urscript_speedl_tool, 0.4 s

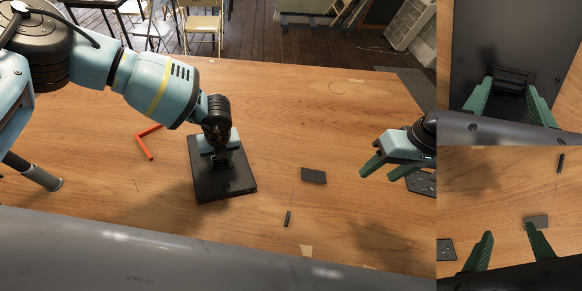R 368 380 196, 0 100 -1, -99 1 16, 51. L 4 505 313, 4 100 6, 98 -5 21, 52. Base. Head 9 54. Camera 563, 0 81 59, 100 0 0

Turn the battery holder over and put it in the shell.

speedl(in_tool([0.000, 0.000, 0.000, 0.00, 0.00, 0.00]), a=5) # right
rq_move(137) # right
speedl(in_tool([-0.005, -0.002, 0.010, -0.03, 0.03, 0.00]), a=5) # left
rq_move(157) # left
set_base([0.000, 0.000, 0.000])
set_head([0.00, 0.00])
